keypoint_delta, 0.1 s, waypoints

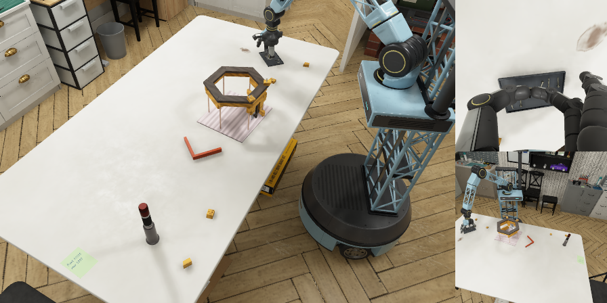R 230 1121 1789, -3 99 14, -19 -14 97, 0, tips 0 -14 158, 30 100 174, 0 9 160, -30 100 174. Base. Camera 1154, 0 73 68, 100 0 0

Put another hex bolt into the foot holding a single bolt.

R500451502499500498499500498t500504498i500500500m500495497r500501499 B500500500
